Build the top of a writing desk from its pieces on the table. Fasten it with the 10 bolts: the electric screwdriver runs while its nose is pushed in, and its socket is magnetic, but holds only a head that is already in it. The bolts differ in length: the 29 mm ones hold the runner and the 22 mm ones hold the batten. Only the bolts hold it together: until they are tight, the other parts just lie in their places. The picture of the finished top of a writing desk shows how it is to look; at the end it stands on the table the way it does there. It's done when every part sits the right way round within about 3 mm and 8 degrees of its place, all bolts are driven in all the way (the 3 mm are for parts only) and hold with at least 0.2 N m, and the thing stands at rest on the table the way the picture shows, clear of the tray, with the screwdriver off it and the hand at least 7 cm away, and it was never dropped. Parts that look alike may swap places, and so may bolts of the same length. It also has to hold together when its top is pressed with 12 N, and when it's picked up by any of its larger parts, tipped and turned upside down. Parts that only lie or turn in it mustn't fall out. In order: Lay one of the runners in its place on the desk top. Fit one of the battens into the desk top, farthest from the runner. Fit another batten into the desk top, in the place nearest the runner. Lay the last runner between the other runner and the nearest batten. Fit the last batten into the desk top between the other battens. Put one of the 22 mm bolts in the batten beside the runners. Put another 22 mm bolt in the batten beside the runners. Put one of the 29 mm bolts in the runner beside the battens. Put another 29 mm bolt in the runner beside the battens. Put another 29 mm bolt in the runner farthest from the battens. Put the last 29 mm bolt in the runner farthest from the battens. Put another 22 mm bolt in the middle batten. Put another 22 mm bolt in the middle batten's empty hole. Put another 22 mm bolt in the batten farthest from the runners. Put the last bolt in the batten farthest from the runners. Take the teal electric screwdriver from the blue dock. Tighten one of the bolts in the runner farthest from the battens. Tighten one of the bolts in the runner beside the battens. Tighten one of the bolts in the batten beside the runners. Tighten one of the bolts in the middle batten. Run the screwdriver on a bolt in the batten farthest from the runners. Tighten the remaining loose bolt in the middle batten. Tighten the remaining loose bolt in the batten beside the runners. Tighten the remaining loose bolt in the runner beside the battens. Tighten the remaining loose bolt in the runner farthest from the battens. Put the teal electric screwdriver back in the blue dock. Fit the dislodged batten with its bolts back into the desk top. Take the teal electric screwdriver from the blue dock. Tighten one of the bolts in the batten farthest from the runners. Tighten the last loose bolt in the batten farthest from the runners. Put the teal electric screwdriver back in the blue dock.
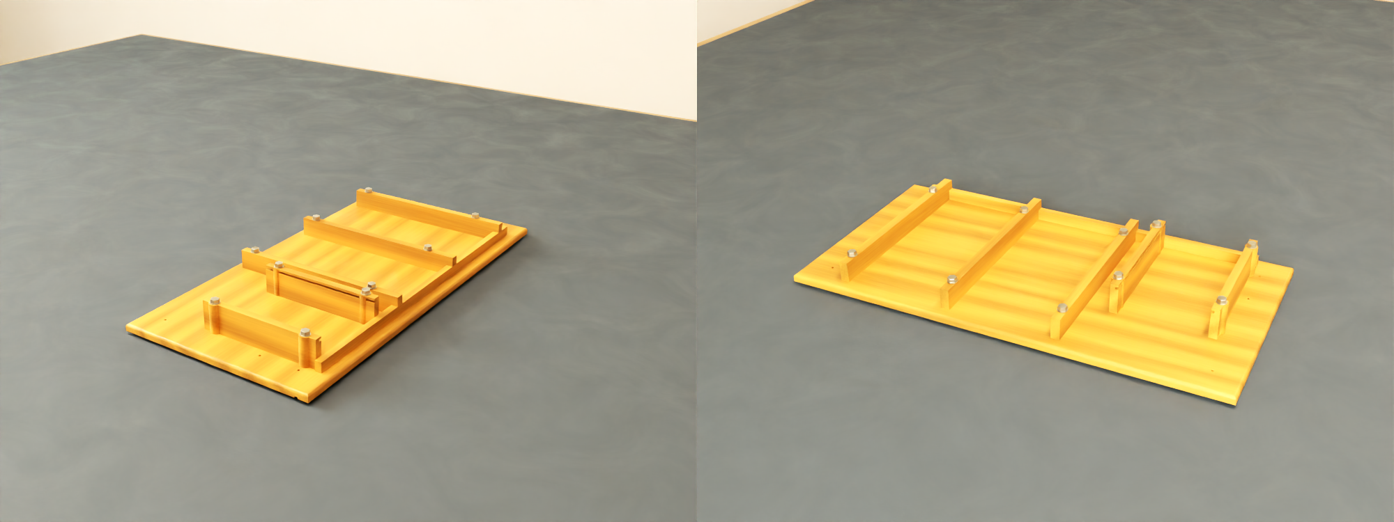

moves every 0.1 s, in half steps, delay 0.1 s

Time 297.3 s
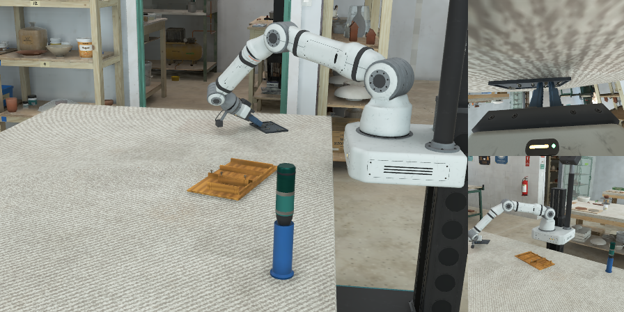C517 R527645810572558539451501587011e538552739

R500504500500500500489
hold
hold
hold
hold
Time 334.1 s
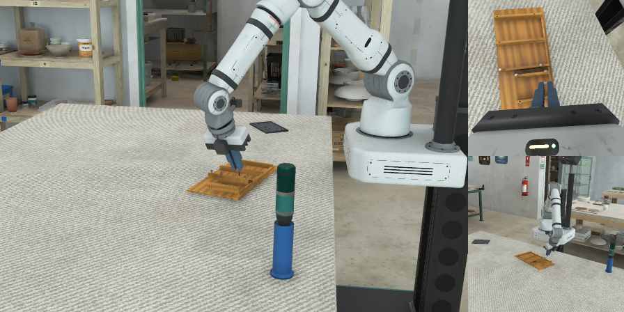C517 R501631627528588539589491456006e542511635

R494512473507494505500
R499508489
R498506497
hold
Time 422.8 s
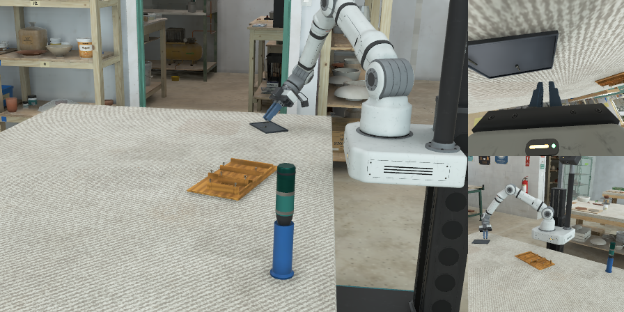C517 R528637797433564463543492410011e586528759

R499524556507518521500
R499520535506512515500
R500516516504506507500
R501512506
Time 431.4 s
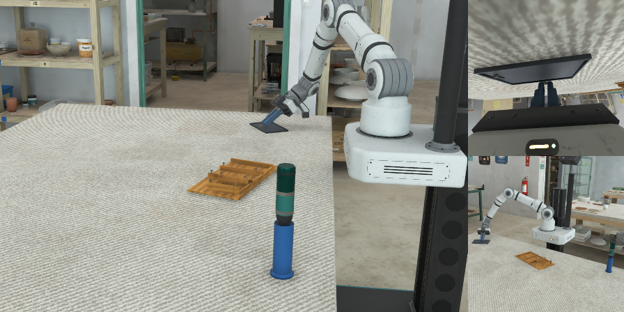C517 R526642800427561469536497407006e587533762

R502470412486474462500
R505470401486472458500
R506472399487470457500
R507476398489470456500
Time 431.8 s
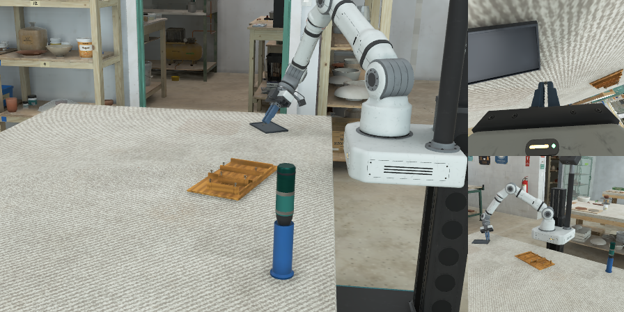C517 R527636778457575450550474418006e578520751

R506482399496470456500
R503488398504472457500
R502492396511472457500
R505494397513472458500
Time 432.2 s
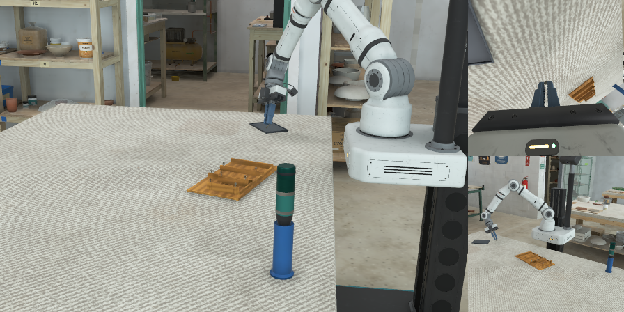C517 R528633757493584447555459428006e567511738

R503492398518472463500
R499490400522472465500
R498492401525474470500
R499496402528474476500
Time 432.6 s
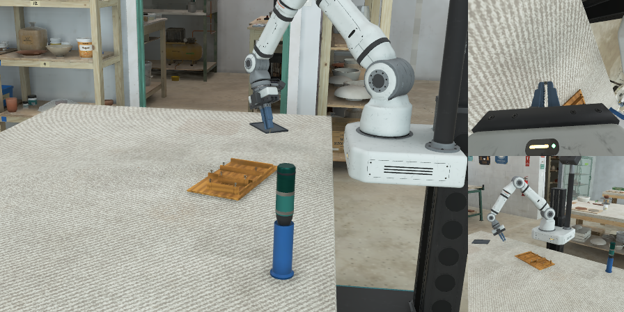C517 R529632738522589460558455432006e559505725

R500500404531474481500
R498502405533472486500
R493502405534472491500
R492502406533474493500
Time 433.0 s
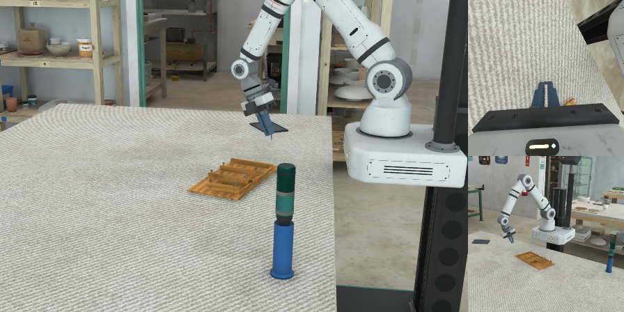C517 R528632716540591492567464435006e551498700

R488502408531474499500
R488502408530472504500
R487500407528472510500
R487502402528472514500
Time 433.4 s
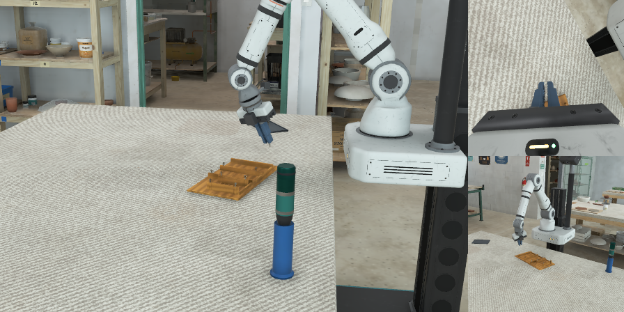C517 R526633699539591518579478442006e548496684

R486508409526474513500
R488512424520476512500
R491516446515482510500
R493518463510488506500
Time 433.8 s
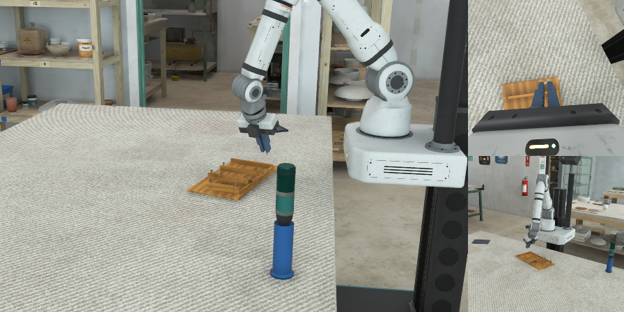C517 R523634681525588540590495456006e548496665

R495516478506494503500
R497512490
R501506497
hold
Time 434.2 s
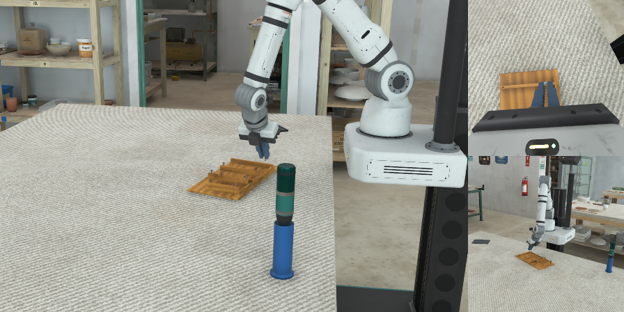C517 R522637677521587544591499459006e546499658

hold
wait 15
R500502500
R502506499
R502506499
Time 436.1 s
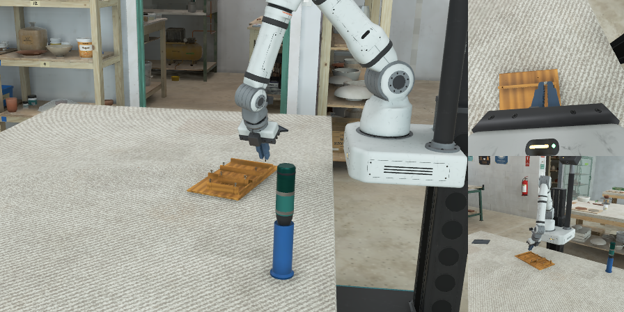C517 R522638677521587544591499459006e546499658

R500506500
R500504500
R500504500
R500504500
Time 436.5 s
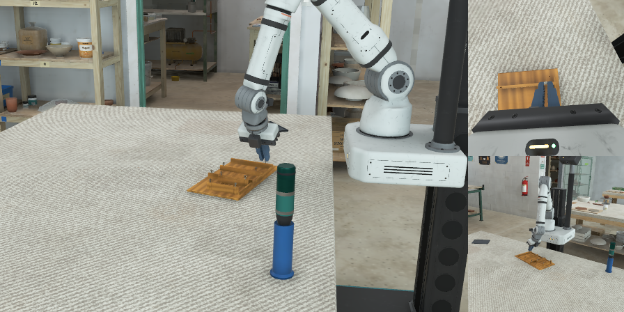C517 R522639677521587544591499459006e545500658

R500506500
R500506500
R500506500
R500508500
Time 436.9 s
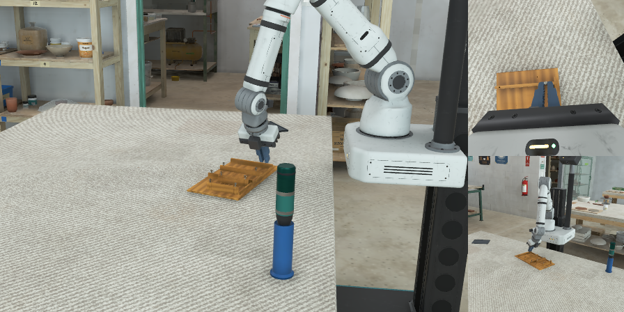C517 R522640677521587544591499459006e544501658

R502510499
R502508499
R500508500
R500506500
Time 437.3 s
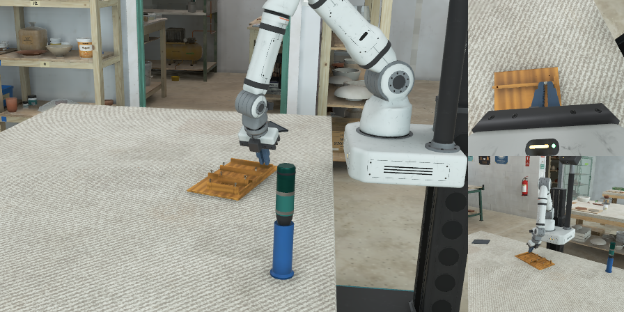C517 R522642677521587544591499459006e543502657

R500504500
R501502502
hold
R498502501
hold
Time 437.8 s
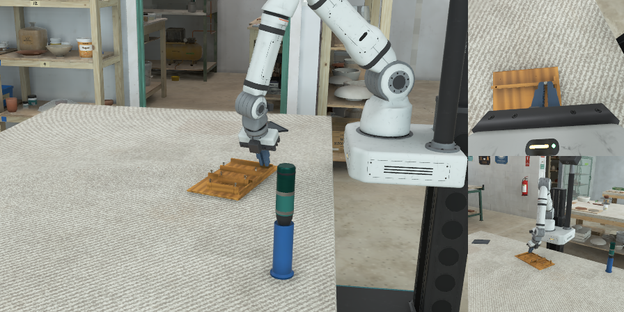C517 R522642677521587544591499459006e542502657

R497502499
R499502498
hold
R502502499
R500502500
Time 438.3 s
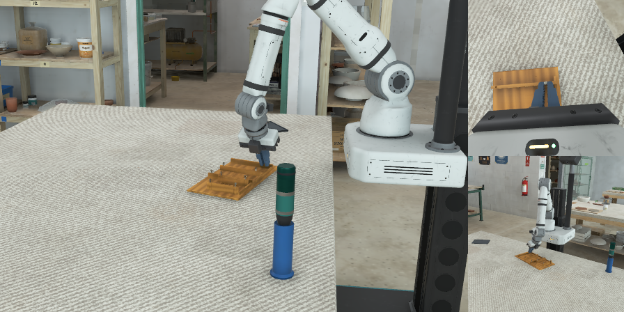C517 R522643677521587545591499459006e542503657

hold
hold
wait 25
R498500501
R498500501498500501514
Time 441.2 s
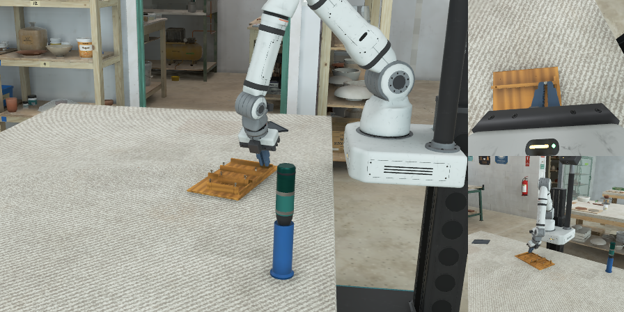C517 R522642677521587544591499459006e542503657

R500498500498500501505
hold
hold
R500498500
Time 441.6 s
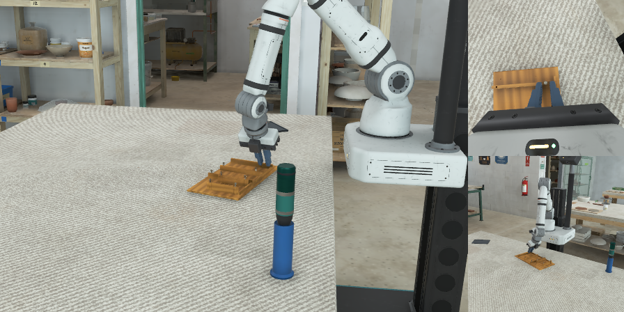C517 R522642677521588544591499459011e543502657

R500490500
R500482500
R500480500
R500482500
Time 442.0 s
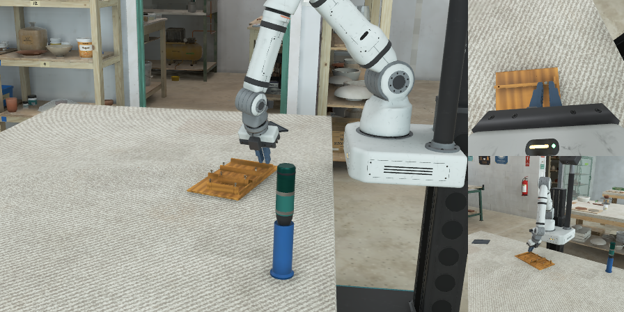C517 R522639677521588544591499459011e545500658

R500484500
R502484503
R503482514499504498500
R506480527494508497500
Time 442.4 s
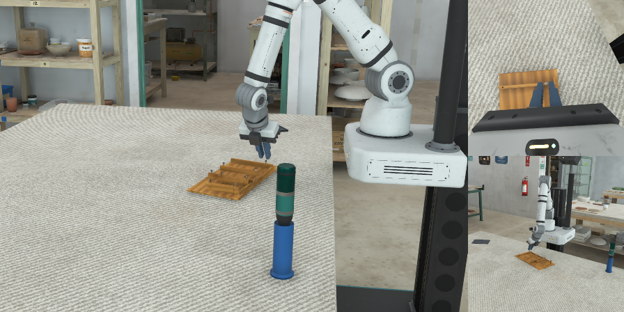C517 R522636677521588544591499459011e547498658

R509482545490514494500
R513486564486518492500
R512492580482524492500
R514496591479528491500
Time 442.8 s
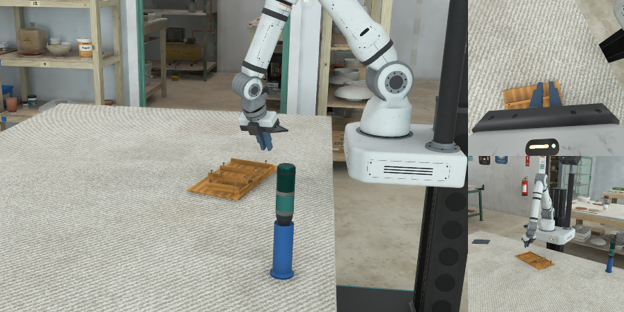C517 R525633690531590530584489447011e549495672

R514496595478528489500
R514496595477526492500
R514498595477526495500
R515498597475526500500
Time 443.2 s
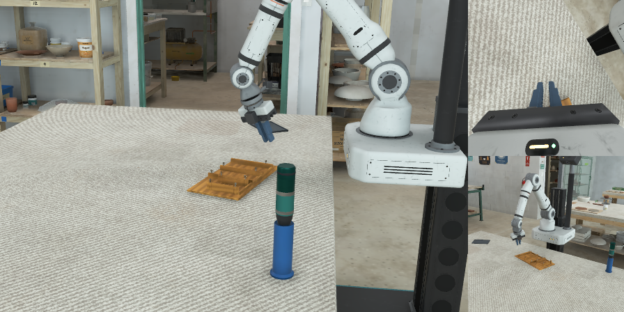C517 R528633708540591510573476436011e549496687

R511498594475526505500
R511498590474526507500
R509500586472524511500
R506502590473524513500
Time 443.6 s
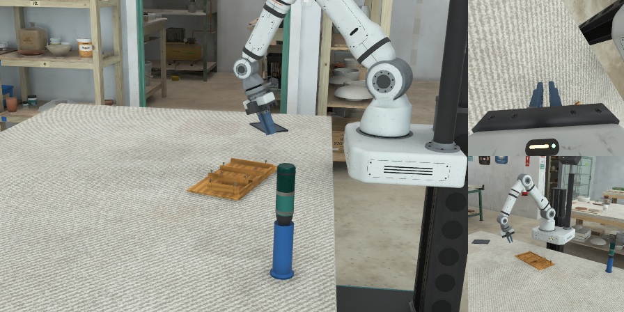C517 R530633729534592481560463429011e555500711

R502500595474524515500
R500498598476524518500
R504500598479524523500
R508504601482522529500
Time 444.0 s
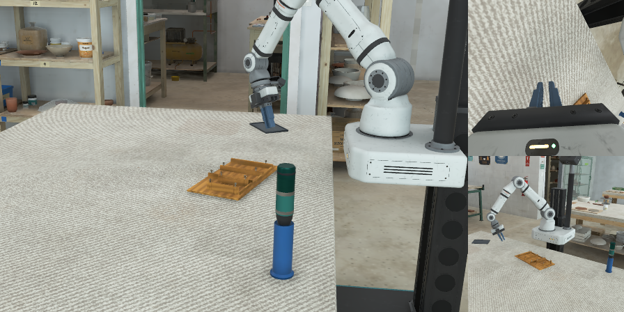C517 R531633747520590461553457427011e559505725

R506504602483522532500
R503502604486522533500
R500498603487524535500
R501496600491524537500
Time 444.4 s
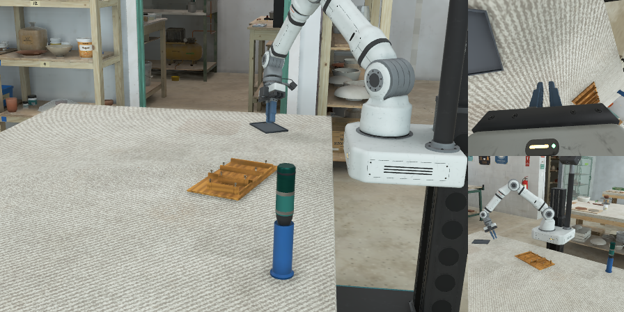C517 R531633769491586450550460423011e569512741

R501502598496522539500
R501508598501522538500
R502516602506522540500
R503520608511524540500
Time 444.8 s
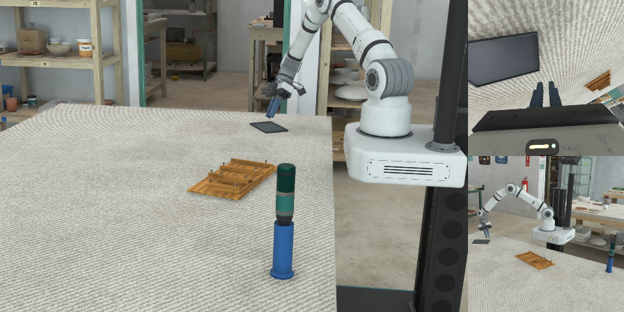C517 R531634793456576453546474415011e581524756

R505522609513524541500
R505522605515524540500
R503522592513522536500
R502520574511518528500
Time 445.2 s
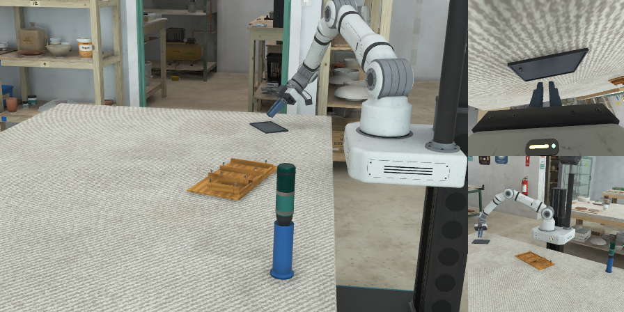C517 R532638816429564469536494407011e590538765

R501520552508512518500
R501518531504508511500
R498514513501504506500
R497510502
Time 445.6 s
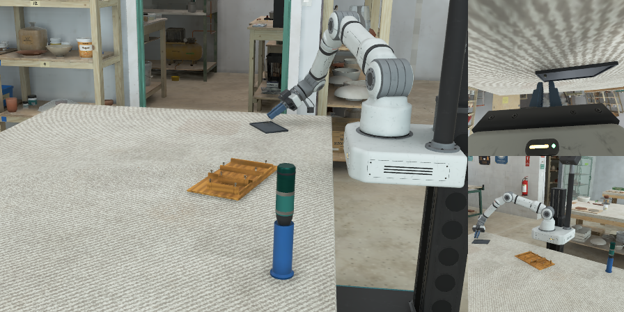C517 R532641824421557476530501405011e593545768

hold
hold
hold
hold
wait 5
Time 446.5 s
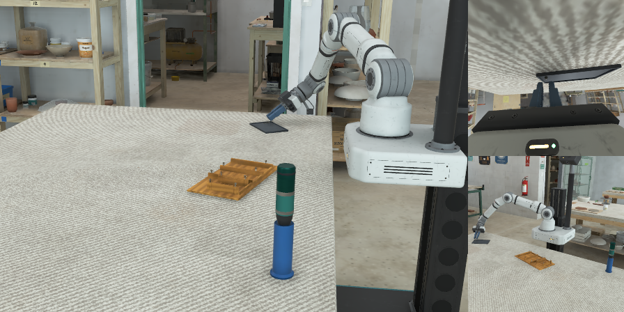C517 R532642824421557476530501405011e593546768

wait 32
R499502498
R496504497500502500500
R496506497500504500500
R496506497
R495504496500502500500
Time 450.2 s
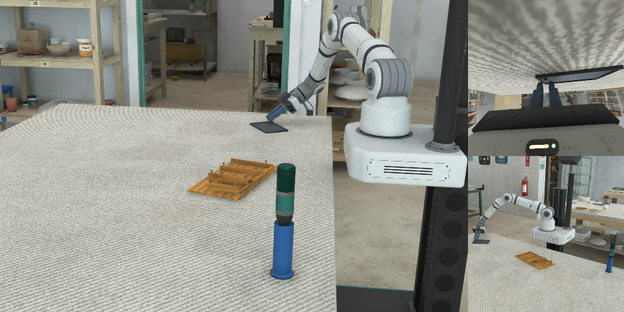C517 R531643823421557477528501404011e592546768

R495504496500502500500
R498502497500504500500
R499502498500506500500
R501500497500516500500
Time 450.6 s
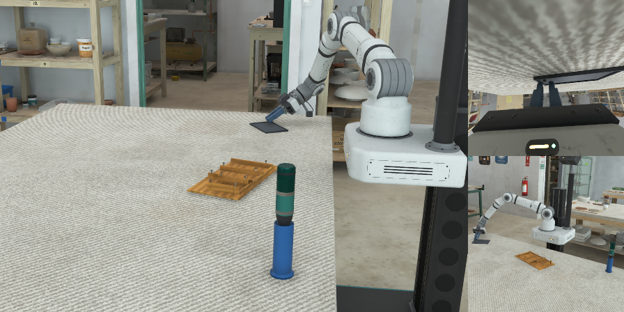C517 R530643823420557480525501403011e592544768

R502500495500522500500
R503500496
R503502501
R501506502500498500500
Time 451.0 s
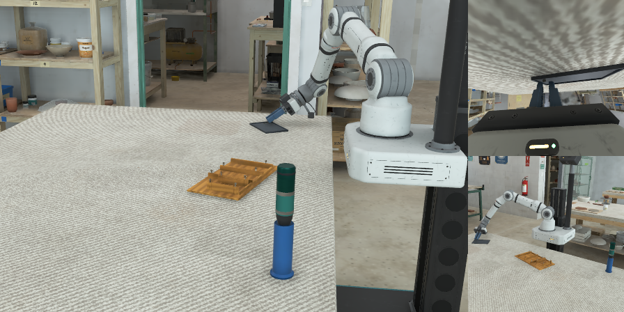C517 R531644822419557487516501401011e592541767

R500506500500496500500
R497506499
R498504501
hold
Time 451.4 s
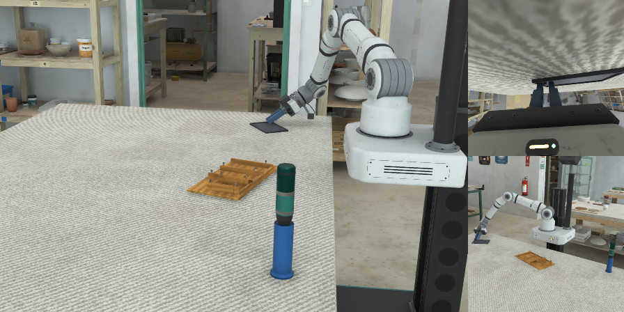C517 R531645822419557486518501402011e592542767

R500502500500500500489
hold
hold
hold
hold
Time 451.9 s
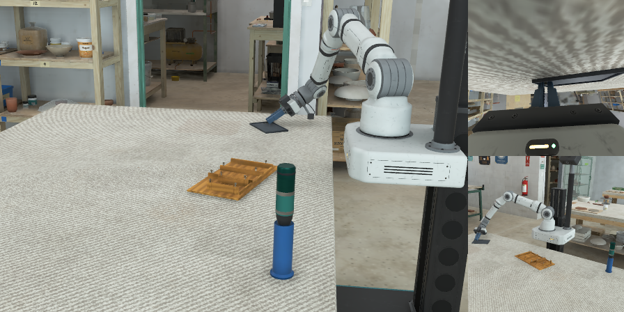C517 R531645822419557486518501402006e592542767

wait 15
R499500498
R499496498
R497488490500496496500
R494480476497492490500
R488474454494488485500
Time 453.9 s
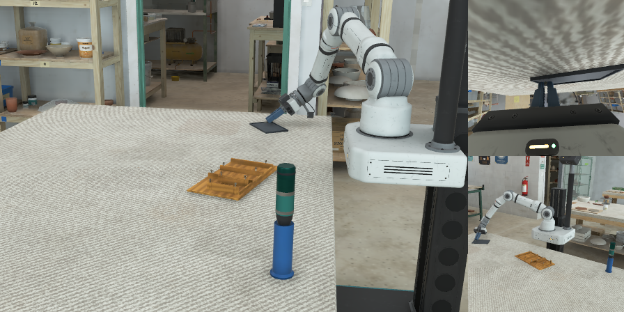C517 R530643821420558484519500402006e592541767

R486468430490482478500
R483468411488476470500
R482472402486472467500
R481476399485470465500
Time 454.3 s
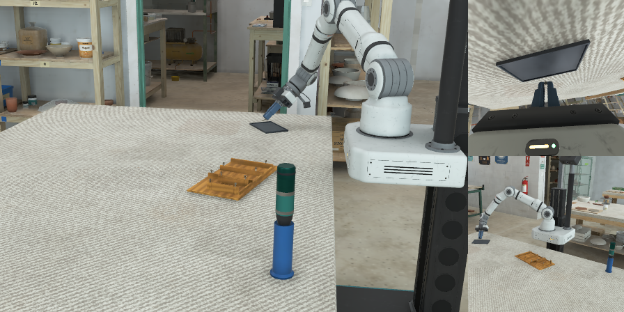C517 R527637805435570470532489406006e587530761

R481478399487470464500
R482480398490470462500
R483484400496470463500
R482488402502472462500
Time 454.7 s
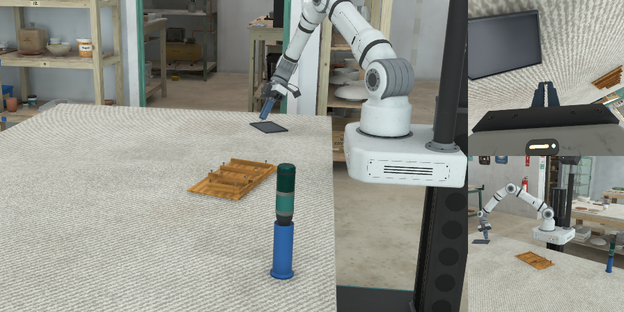C517 R523633780467581452547470417006e573519749

R482492402506472462500
R481494401510472465500
R481496401513474465500
R483496400517474468500
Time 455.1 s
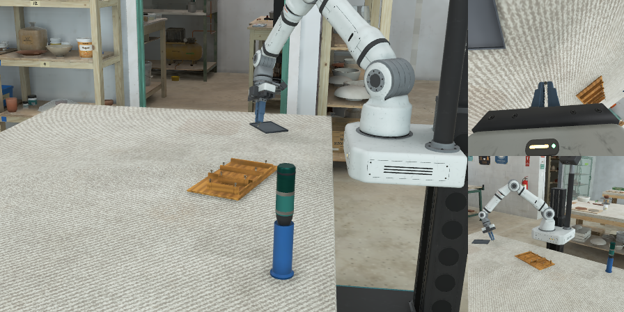C517 R520633762495589454553463424006e565513739

R484496401518474471500
R482496402521474477500
R476498403525474479500
R474500404527474483500
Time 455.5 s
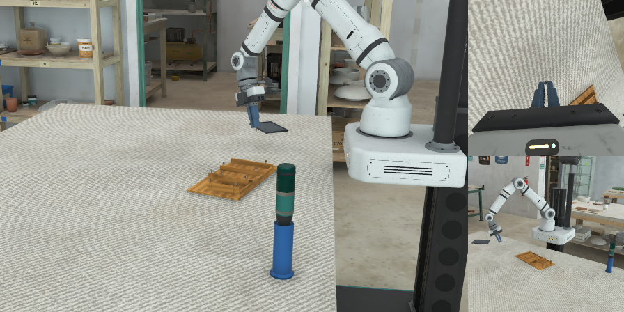C517 R516632739523593473561464429006e552505717

R475500406528474484500
R477498410530474488500
R474500416530474492500
R472502417529474495500
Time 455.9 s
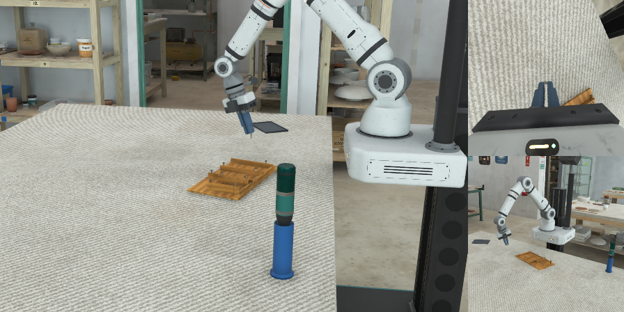C517 R512632722534594496570472434006e546503703

R473502414528474501500
R476502411528472505500
R472506413528472510500
R469510419525474509500
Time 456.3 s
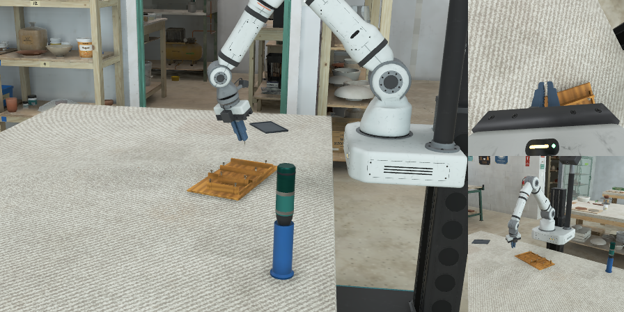C517 R505632702530592526584488447006e542501680

R469510428523476508500
R477510442519482505500
R485512460512488505500
R489514476506492503500
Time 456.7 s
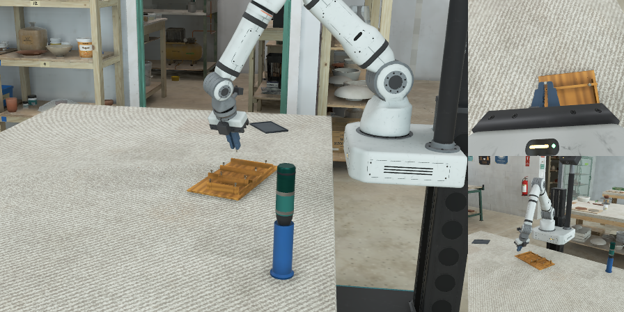C517 R499634690522588542590498457006e540503669

R496514489
R500510496
hold
hold
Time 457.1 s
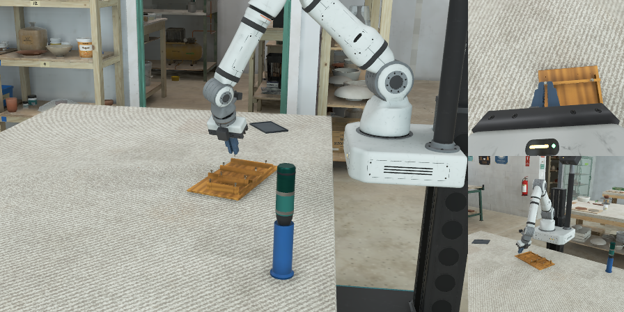C517 R498637688519588544591500459006e538505666

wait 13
R499502498
R497504499
R497506499
R500506500
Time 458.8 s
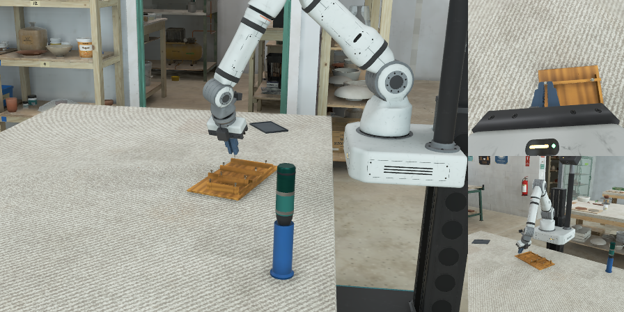C517 R498637688519588544591500459006e537506666

R500504500
R500504500
R500504500
R500506500
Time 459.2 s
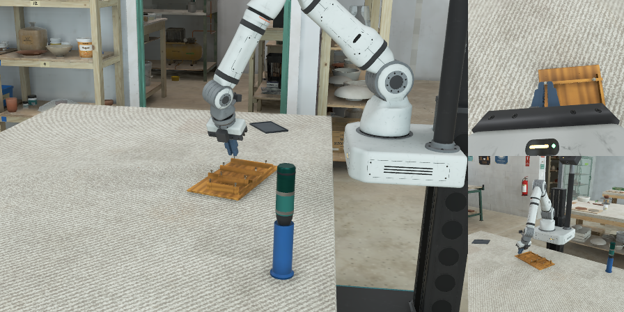C517 R498638688519588544591500459006e537506666

R500506500
R500506500
R500508500
R500510500
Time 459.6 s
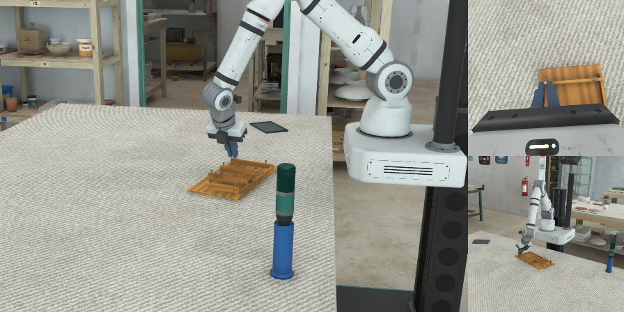C517 R498640688519588544591500459006e536507666

R500508500
R502506499
R502506499
R500506500
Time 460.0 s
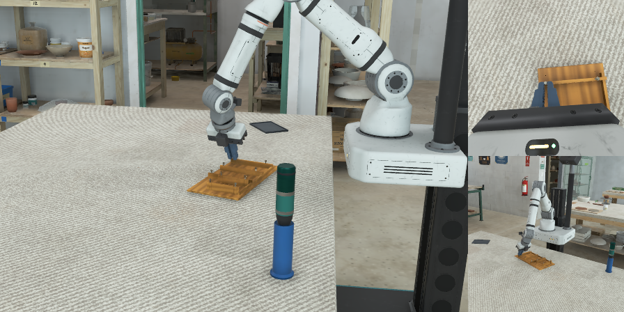C517 R498642687519588544591500459006e535509665

R501504502
hold
R499500503
R497500499
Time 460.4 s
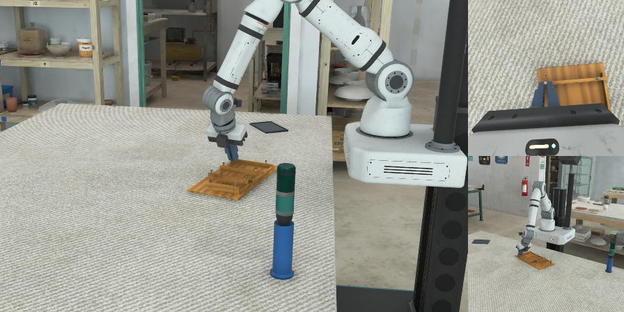C517 R498642688519588544591500459006e535509666

hold
R499500498
R501500497
R502500499
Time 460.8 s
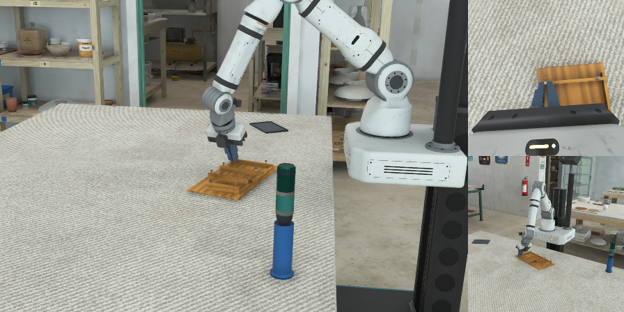C517 R498642688520588544591500459006e535509665

R502500499500500500500
R500500500
hold
hold
